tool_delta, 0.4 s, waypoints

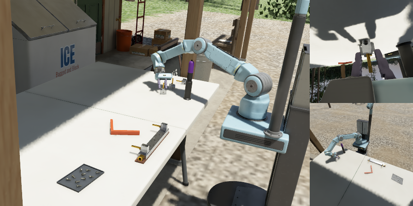R 93 680 2056, 12 78 -61, 98 0 20, 29. Base. Camera 720, 3 36 93, 100 -9 0

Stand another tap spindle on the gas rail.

R506504518501500501500
